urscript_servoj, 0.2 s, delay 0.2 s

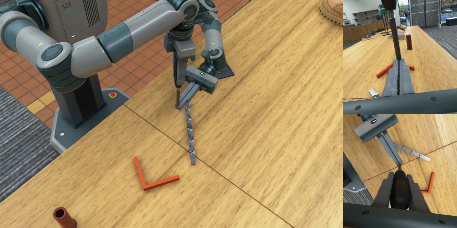R joints 104 14 -80 81 -78 105 13, 624 -16 305, 0 -1 -100, 84 -54 0, 29. L joints 53 39 -63 97 -46 37 -72, 623 -8 151, 8 -99 -12, -100 -9 0, 2. Torso joints 613. Base. Camera 1058 -569 1020, -39 47 -79, 76 65 0
servoj([1.8155, 0.2383, -1.4032, 1.4220, -1.3688, 1.8329, 0.2317]) # right
rq_move(198) # right
servoj([0.9283, 0.6826, -1.0940, 1.7013, -0.8043, 0.6474, -1.2502]) # left
rq_move(252) # left
set_torso([0.613])
set_base([0.000, 0.000, 0.0000])

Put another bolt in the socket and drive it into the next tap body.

servoj([1.7987, 0.2401, -1.3761, 1.4224, -1.3880, 1.8467, -0.1504]) # right
rq_move(216) # right
servoj([0.9273, 0.6819, -1.0923, 1.7011, -0.8027, 0.6481, -1.2518]) # left
rq_move(255) # left
set_base([0.000, 0.000, 0.0004])
